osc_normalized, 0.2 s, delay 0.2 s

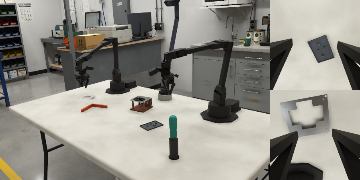R 344 -537 98, -13 -4 -99, 5 -100 3, 48. L 307 286 188, 1 -1 -100, 60 80 0, 62. Camera 1430 1217 632, -65 -70 -28, -72 69 -6

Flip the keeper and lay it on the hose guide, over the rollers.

[-0.073, -0.041, -0.067, 0.018, 0.006, 0.049, -0.44, 0.000, 0.000, 0.000, 0.000, 0.000, 0.000, -0.88]
